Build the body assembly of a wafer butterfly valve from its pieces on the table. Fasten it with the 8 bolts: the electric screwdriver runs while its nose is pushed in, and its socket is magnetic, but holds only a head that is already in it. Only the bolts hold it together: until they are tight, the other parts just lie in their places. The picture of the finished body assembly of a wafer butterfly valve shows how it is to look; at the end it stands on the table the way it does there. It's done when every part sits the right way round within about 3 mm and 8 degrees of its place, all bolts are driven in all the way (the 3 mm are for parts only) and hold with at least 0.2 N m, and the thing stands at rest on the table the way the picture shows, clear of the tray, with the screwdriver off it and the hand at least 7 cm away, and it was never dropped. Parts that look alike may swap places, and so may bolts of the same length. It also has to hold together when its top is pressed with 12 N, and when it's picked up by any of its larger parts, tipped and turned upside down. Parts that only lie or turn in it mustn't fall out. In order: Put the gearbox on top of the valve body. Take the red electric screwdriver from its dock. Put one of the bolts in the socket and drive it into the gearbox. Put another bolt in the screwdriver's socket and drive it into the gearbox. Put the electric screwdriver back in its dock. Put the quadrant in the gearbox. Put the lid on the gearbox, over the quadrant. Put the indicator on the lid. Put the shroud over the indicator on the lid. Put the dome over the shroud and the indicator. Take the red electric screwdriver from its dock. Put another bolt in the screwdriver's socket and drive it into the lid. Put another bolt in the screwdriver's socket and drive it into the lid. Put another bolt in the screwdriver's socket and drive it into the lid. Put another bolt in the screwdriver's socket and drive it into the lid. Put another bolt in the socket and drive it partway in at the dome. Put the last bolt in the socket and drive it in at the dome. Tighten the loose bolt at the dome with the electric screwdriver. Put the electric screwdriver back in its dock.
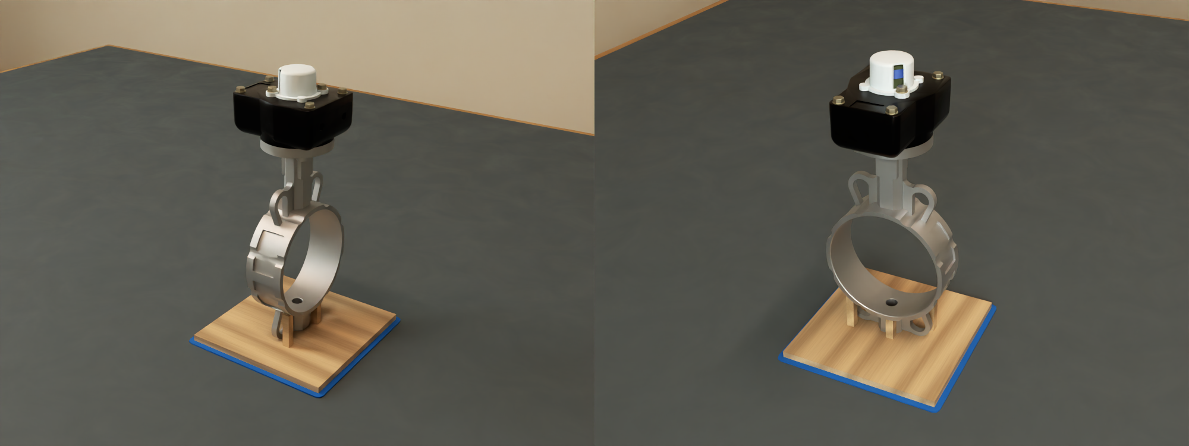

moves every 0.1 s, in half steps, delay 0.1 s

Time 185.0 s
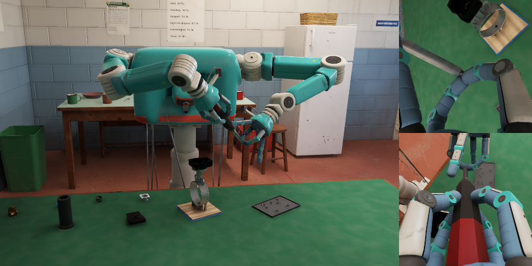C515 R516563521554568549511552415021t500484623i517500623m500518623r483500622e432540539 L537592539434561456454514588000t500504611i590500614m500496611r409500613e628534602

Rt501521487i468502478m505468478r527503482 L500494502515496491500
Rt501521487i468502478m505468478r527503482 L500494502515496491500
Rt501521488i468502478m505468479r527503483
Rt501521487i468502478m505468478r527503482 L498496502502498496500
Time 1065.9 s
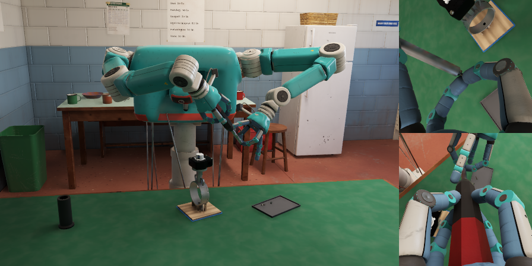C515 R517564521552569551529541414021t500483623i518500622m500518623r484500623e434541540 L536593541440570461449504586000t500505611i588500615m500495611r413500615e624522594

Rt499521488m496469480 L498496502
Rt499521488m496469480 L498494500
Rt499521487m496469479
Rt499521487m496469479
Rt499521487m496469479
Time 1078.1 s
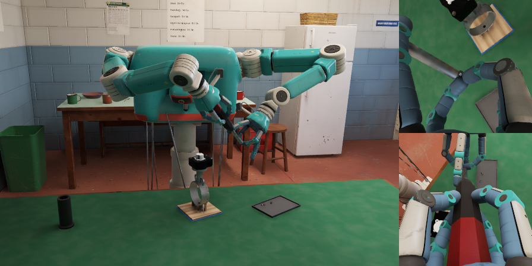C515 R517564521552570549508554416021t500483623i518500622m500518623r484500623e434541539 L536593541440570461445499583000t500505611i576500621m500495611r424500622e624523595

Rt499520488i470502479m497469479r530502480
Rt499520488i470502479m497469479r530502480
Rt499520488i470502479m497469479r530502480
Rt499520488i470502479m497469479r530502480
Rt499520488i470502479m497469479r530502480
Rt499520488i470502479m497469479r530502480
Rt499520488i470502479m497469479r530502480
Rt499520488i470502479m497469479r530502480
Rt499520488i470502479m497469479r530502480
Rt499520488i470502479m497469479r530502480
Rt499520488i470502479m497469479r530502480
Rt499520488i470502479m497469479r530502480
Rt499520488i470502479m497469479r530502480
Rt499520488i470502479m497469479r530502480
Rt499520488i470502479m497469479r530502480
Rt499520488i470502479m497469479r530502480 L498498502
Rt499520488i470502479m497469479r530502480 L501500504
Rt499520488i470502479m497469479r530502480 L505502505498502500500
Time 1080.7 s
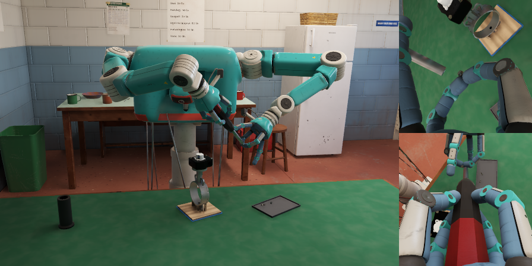C515 R517564521552570549508554416021t500483623i518500622m500518623r484500623e433541539 L538595543432557454455516588000t500505611i576500621m500495611r424500622e628530602

Ri470502480m497469479r530502480
Ri470502480m497469479r530502480
Ri470502480m497469479r530502480
Ri470502480m497469479r530502480
Ri470502480m497469479r530502480
Ri470502480m497469479r530502480
Ri470502480m497469479r530502480
Ri470502480m497469479r530502480
Ri470502480m497469479r530502480
Ri470502480m497469479r530502480
Ri470502480m497469479r530502480
Ri470502480m497469479r530502480
Ri470502480m497469479r530502480
Ri470502480m497469479r530502480
Ri470502480m497469479r530502480
Ri470502480m497469479r530502480
Ri470502480m497469479r530502480
Ri470502480m497469479r530502480
Ri470502480m497469479r530502480
Ri470502480m497469479r530502480
Ri470502480m497469479r530502480
Ri470502480m497469479r530502480 Lm500514486
Ri470502480m497469479r530502480
Ri470502480m497469479r530502480
Ri470502480m497469479r530502480
Ri470502480m497469479r530502480
Rt499520489i470502480m497469479r530502480
Rt499520489i470502480m497469479r530502480
Ri470502480m497469479r530502480
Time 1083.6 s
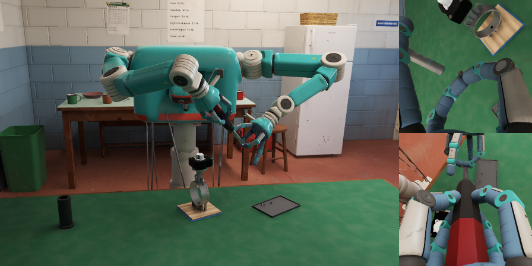C515 R517564521552570549508554416021t500483623i518500622m500518623r484500623e433541539 L538595543432557454454517587000t500505611i575500622m500495611r424500622e628531603

Rt499520488i470502479m497469478r530502479
Rt499520488i470502480m497469478r530502479
Rt499520488i470502480m497469479r530502480
Rt499520488i470502480m497469479r530502479
Rt499520488i470502480m497469479r530502479
Rt499520488i470502480m497469479r530502479
Rt499520488i470502480m497469479r530502479
Rt499520488i470502480m497469479r530502479
Rt499520488i470502480m497469479r530502479
Rt499520488i470502480m497469479r530502479
Rt499520488i470502480m497469479r530502479
Rt499520488i470502480m497469479r530502479
Rt499520488i470502480m497469479r530502479
Rt499520488i470502480m497469479r530502479
Rt499520488i470502480m497469479r530502479
Rt499520488i470502480m497469479r530502479
Rt499520488i470502480m497469479r530502479
Rt499520488i470502480m497469479r530502479
Rt499520488i470502480m497469479r530502479
Rt499520488i470502480m497469479r530502479
Rt499520488i470502480m497469479r530502479
Rt499520488i470502480m497469479r530502479
Rt499520488i470502480m497469479r530502479
Rt499520488i470502480m497469479r530502479
Rt499520488i470502480m497469479r530502479
Rt499520488i470502480m497469479r530502479
Rt499520488i470502480m497469479r530502479
Rt499520488i470502480m497469479r530502479
Rt499520488i470502480m497469479r530502479
Rt499520488i470502480m497469479r530502479
R496492503t499520488i470502480m497469479r530502479 L501494504
R483476505496498503500t499520488i470502480m497469479r530502479 L509486517
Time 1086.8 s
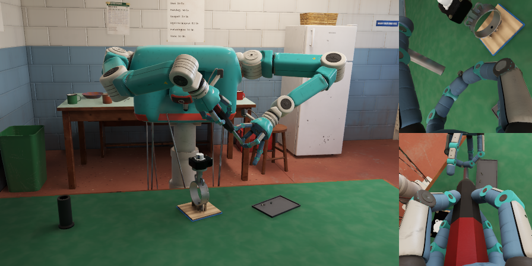C515 R517564521552570549508554416021t500483623i518500622m500518623r484500623e433541539 L538595543432557454454517587000t500505611i575500622m500495611r424500622e628531603

R465456506493498507500t499520488i470502480m497469479r530502479 L521478529502498500500
R441438510486500515500t499520488i470502480m497469479r530502479 L525490526509488496500
R423434512481500520500t499520488i470502480m497469479r530502479 L523512514517480495500
R409454512478500522500t499520488i470502480m497469479r530502479 L517524503519478495500
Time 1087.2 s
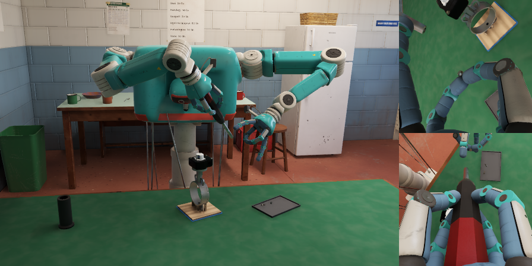C515 R505553522544579542503546411021t500483623i518500622m500518623r484500623e423535537 L543595548437561452448512585000t500505611i575500622m500495611r424500622e629528608

R401480513476500525500t499520488i470502480m497469479r530502479 L511526496517478493500
R395492515476500527500t499520488i470502480m497469479r530502479e417476500 L507524495517478493500
R395492515477500529500t499520488i470502480m497469479r530502479e416460505 L507524495517478493500
R397494512474500527500t499520488i470502480m497469479r530502479e417450511 L509524492517478493500
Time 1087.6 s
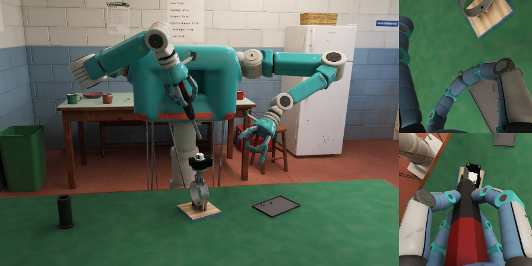C515 R485551524531591529497531405021t500483623i518500622m500518623r484500623e410532536 L545600546447569452437505577000t500505611i575500622m500495611r424500622e629531607

R397498512475500529500t499520488i470502480m497469479r530502479e416450519 L509526494517478495500
R397492512476500527500t499520488i470502480m497469479r530502479e419444524 L509522492517480493500
R399494516476500527500t499520488i470502480m497469479r530502479e424446530 L509526494517480493500
R417494515479500522500t499520488i470502480m497469479r530502479e438450529 L509526492517478493500
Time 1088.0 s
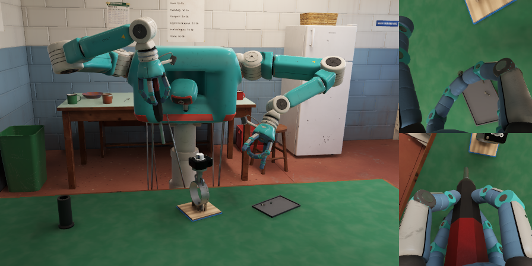C515 R463552526511599511492512401021t500483623i518500622m500518623r484500623e392521540 L547606544458578454425499567000t500505611i575500622m500495611r424500622e628535603

R441496510487500517500i470502480m497469478r530502479 L509526492517478495500
R470492503494500509500i470502480m497469478r530502479 L510522490517480495500
R490494502i471502480m497469478r530502479 L510526490517480493500
Ri471502480m497469478r530502479 L508526490517478493500
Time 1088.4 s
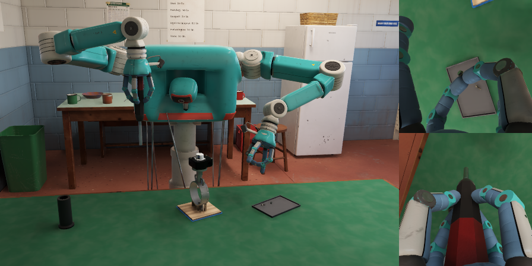C515 R451552527501600502491502400021t500483623i518500622m500518622r484500623e382514545 L549613542468585459416494554000t500505611i575500622m500495611r424500622e625539597

Rt499521488i470502480m497469479r530502479 L510526490517478493500
Rt499521488i470502481m497469479r530502480 L509524492517478493500
Ri471502480m497469478r530502479 L507524495517480495500
Rt499521488i471502480m497469479r530502479 L507524495517480495500
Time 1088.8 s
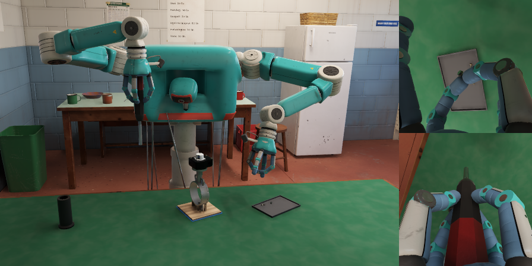C515 R451552527501600502491502400021t500483623i518500622m500518623r484500623e383514545 L552620540479592467407492537000t500505611i575500622m500495611r424500622e622544591

Rt499521488i470502480m497469479r530502479 L509524494517478493500
Rt499521488i470502480m497469479r530502479 L509524494517478493500
Rt499521487i470502480m497469478r530502479 L509524494517480493500
Rt499521487i471502480m497469478r530502479 L509524494517480493500
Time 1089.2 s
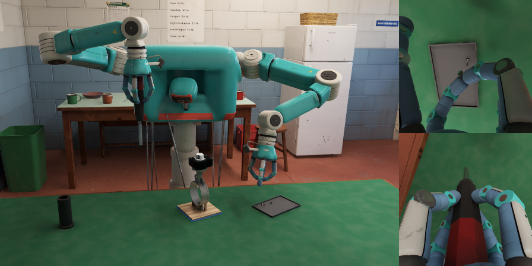C515 R452552527501600502491502400021t500483623i518500622m500518623r484500623e383514545 L554626539487596475403493522000t500505611i575500622m500495611r424500622e619547587

Rt499521488i471502480m497469479r530502479 L509524494515478495500
Ri471502480m497469479r530502479 L511524492515478495500
Ri471502480m497469479r530502479 L513526494517478493500
Rt499521488i471502480m497469479r530502479 L511528492517480493500
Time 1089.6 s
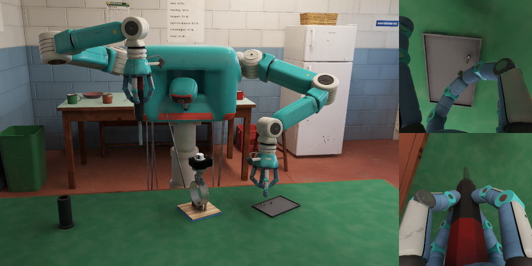C515 R452552527501600502491502400021t500483623i518500622m500518623r484500623e383514545 L556632537495599486400495506000t500505611i575500622m500495611r424500622e615550583

Rt499521488i471502480m497469479r530502479 L509530492517480495500
Rt499521488i471502481m497469479r530502480 L507536495515482495500
Rt499521487i471502480m497469479r530502479 L508542499511486496500
Rt499521487i471502480m497469479r530502479 L506540499506492497500
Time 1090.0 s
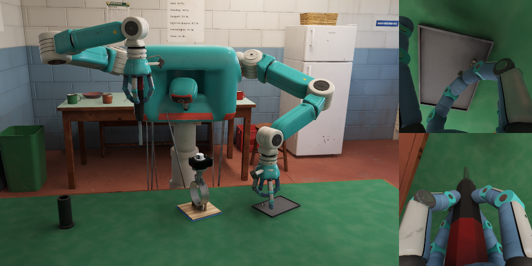C515 R452552527501600502491502400021t500483623i518500622m500518623r484500623e383514545 L558640536500600498400500491000t500505611i575500622m500495611r424500622e610555579

Rt499521487i471502480m497469479r530502479 L502534500
Rt499521487i471502480m497469479r530502479 L498518500
Ri471502480m497469479r530502479
Ri471502480m497469479r530502479
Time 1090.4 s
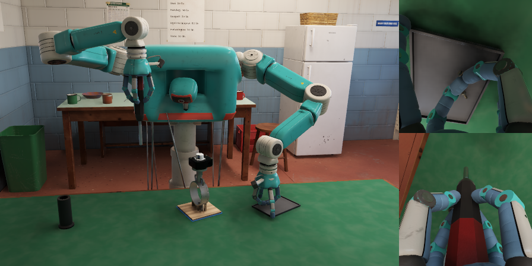C515 R452552527501600502491502400021t500483623i518500622m500518623r484500623e383514545 L558646536501600499401501489000t500505611i578500620m500495611r424500622e607559578

Ri471502480m497469479r530502479
Ri471502480m497469479r530502479
Ri471502480m497469479r530502479
Ri471502480m497469479r530502479 L500502502
Ri471502480m497469479r530502479 L498506502
Ri471502480m497469479r530502479 L498506502
Ri471502480m497469479r530502479 L501506504
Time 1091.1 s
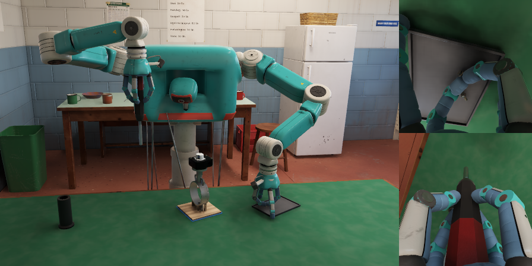C515 R452552527501600502491502400021t500483623i518500622m500518623r484500623e383514545 L558647536501600499401501489000t500505611i578500620m500495611r423500622e607560578

Ri471502480m497469479r530502479 L501506504
Ri471502480m497469479r530502479
Ri471502480m497469479r530502479
Ri471502480m497469479r530502479
Ri471502480m497469479r530502479
Ri471502480m497469479r530502479 Lt500495497i498500501m500511490
Ri471502480m497469479r530502479 Lt500498499i499500500m500504497r501500500
Ri471502480m497469479r530502479 Lt500501500i499500500m500499500r500500501
Ri471502480m497469479r530502479 Lt500503500i499500500m500498500r500500501
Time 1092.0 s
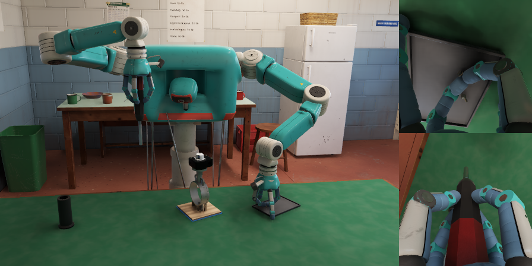C515 R451552528501600502491502400021t500483623i518500622m500518623r484500623e383514545 L558647535501600500401501489000t500505611i579500620m500495611r423500621e607560577

Ri471502480m497469479r530502479 Lt500504500i500500501m500496500r501500500
Ri471502480m497469479r530502479 Lt500505500i500500501m500495500r499500499
Ri471502480m497469479r530502479 Li501500500r497500498
Ri471502480m497469479r530502479 Lr499500499
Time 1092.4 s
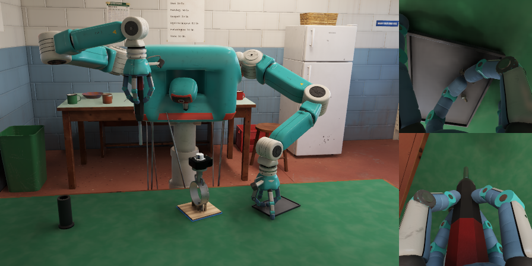C515 R451552528501600502491502400021t500483623i518500622m500518623r484500623e383514545 L558647535501600500401501489006t500510611i579500620m500491611r422500621e607560577

Ri471502480m497469479r530502479 Lr499500499
Ri471502480m497469479r530502479
Ri471502480m497469479r530502479
Ri471502480m497469479r530502479 Lr500500501
Rt499521487i471502480m497469479r530502479 Lr501500501
Rt499521487i471502480m497469479r530502479 Lr500500501
Rt499521487i471502480m497469479r530502479 L501502504r499500500
Ri471502480m497469479r530502479 L501494504
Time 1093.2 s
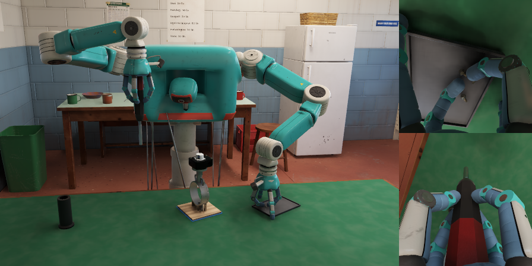C515 R451552528501600502491502400021t500483623i518500622m500518623r484500623e383514545 L558647535501600500401501489009t500511611i580500619m500489611r422500621e607560577

Rt499521487i471502480m497469479r530502479 L499486504
Rt499521487i471502480m497469479r530502479 L500480500r498500499
Rt499521487i471502480m497469479r530502479 L500478498r500500499
Rt499521487i471502480m497469479r530502479 Li506500497r494500496
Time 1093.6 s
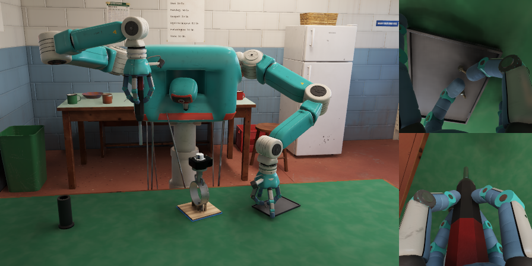C515 R452552527501600502491502400021t500483623i518500622m500518623r484500623e383514545 L558645536501600500401501489009t500511611i580500619m500489611r420500620e607558578

Rt499521487i471502480m497469479r530502479 Li511500494r491500494
Rt499521487i471502480m497469479r531502479 Li513500492r489500493
Rt499521487i471502480m497469479r531502479 L500496502i510500493r490500493
Rt499521487i471502480m497469479r531502479 Li506500495r492500494
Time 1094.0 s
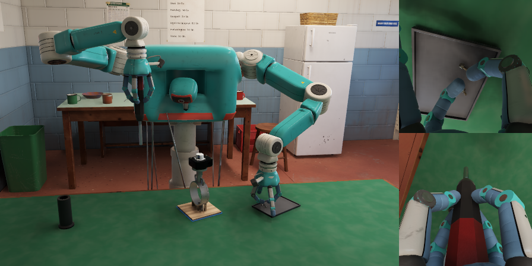C515 R452552527501600502491502400021t500483623i518500622m500518623r484500623e383514545 L558644536501600500401501489009t500511611i590500614m500489611r413500616e608558578

Rt499521487i471502480m497469479r530502479 Lr494500495
Rt499521487i471502480m497469479r530502479 Li502500498r496500496
Rt499521487i471502480m497469479r531502479 Li502500498r497500498
Rt499521487i471502480m497469479r531502479
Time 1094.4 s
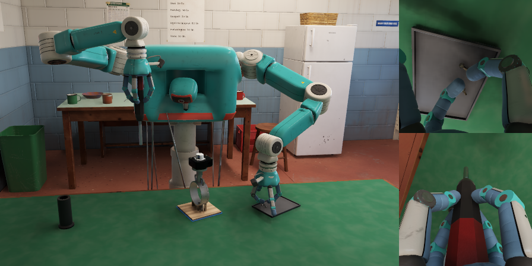C515 R452552527501600502491502400021t500483623i518500622m500518623r484500623e383514545 L558644536501600500401501489009t500511611i594500610m500489611r406500610e608558578

Rt499521487i471502480m497469479r531502479 Li503500497
Rt499521487i471502480m497469479r531502479
Rt499521488i471502481m497469480r531502479
Rt499521488i471502481m497469480r531502479
Rt499521488i471502481m497469479r531502479
Rt499521487i471502480m497468478r531502479
Rt499521488i471502481m497468479r531502479
Rt499521488i471502481m497469479r531502479
Rt499521488i471503481m497469479r531502479
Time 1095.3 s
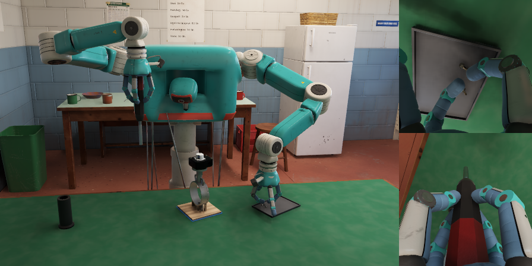C515 R452552527501600502491502400021t500483623i518500622m500518623r484500623e383514545 L558644536501600500401501489009t500511611i594500610m500489611r404500608e608558578

Rt499521488i471503481m497469479r531502479
Rt499521488i471503481m497469479r531502479
Ri471503481m497469479r531502479
Rt499521487i471503481m497469478r531502479
Rt499521487i471503481m497469478r531502479
Ri471503481m497469479r531502479
Rt499521488i471503481m497469479r531503479
Rt499521488i471503481m497469479r531503479
Rt499521488i471503481m497469479r531503479
Ri471503481m497469479r531503479
Ri471503481m497469479r531503479
Rt499521487i471503481m497469478r531503479
Rt499521487i471503481m497469478r531503479
Ri471503481m497469479r531503479
Ri471503481m497469479r531503479
Rt499521488i471503481m497469479r531503479
Rt499521488i471503481m497469479r531503479
Rt499521488i471503481m497469479r531503479
Ri471503481m497469479r531503479 L500496502500498500500t500503500m500497500
Rt499521487i471503481m497469478r531503479 L500492502500490500500t500505500m500495500
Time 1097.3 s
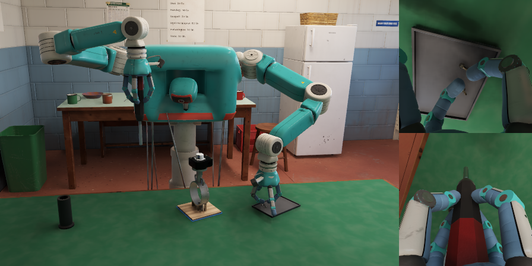C515 R452552527501600502491502400021t500483623i518500622m500518623r484500623e383514545 L558644536501600500401501489009t500511611i594500610m500489611r404500608e608558578

Rt499521487i471503481m497469478r531503479 L498488502500480500500m500495500e502494498
Ri471503481m497469479r531503479 L496484501500472500500
Ri471503481m497469479r531503479 L496480501500468500500
Ri471503481m497469479r531503479 L496480503500468500500
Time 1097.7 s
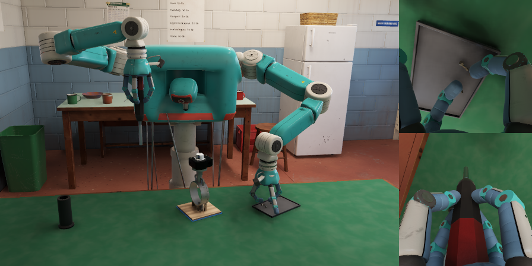C515 R452552527501600502491502400021t500483623i518500622m500518623r484500623e383514545 L558643536501600500403501476018t500516611i594500610m500485611r404500608e608557577

Rt499521488i471503481m497469479r531503479 L496482503500468500500
Rt499521488i471503481m497469479r531503479 L496492503500470500500
Ri471503481m497469479r531503479 L498506502500472500500
Ri471503481m497469479r531503479 L498520502500482500500
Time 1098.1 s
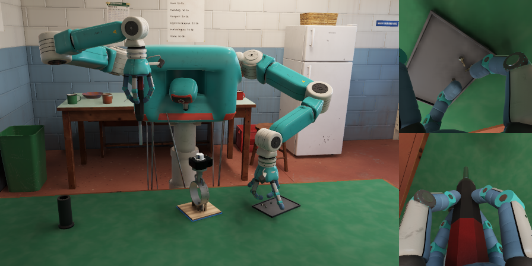C515 R452552527501600502491502400021t500483623i518500622m500518623r484500623e383514545 L557640536501600500411501454019t500516611i594500610m500484611r404500608e608557578

Rt499521487i471503481m497469478r531503479 L498526502500492500500
Rt499521487i471503481m497469478r531503479 L499520504
Ri471503481m497469479r531503479 L498506502
Rt499521487i471503481m497469479r531503479
